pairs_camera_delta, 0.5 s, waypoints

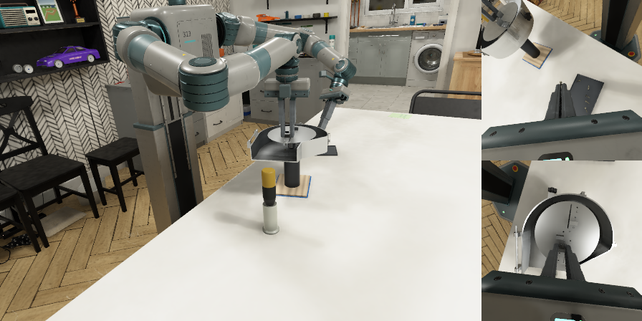R 147 -87 1018, 7 91 42, 96 6 -28, 17. L 326 -136 1303, -39 92 -9, -39 -7 92, 2. Base. Camera 563, -8 -91 -42

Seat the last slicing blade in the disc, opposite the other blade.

R: position x=+0 y=+1 z=+1 grip=-17 | L: position x=-42 y=-39 z=-39 rotation rx=-10.9 ry=-21.6 rz=+22.4 grip=-2 | base forward=+0 left=+0 turn_left=+0.0
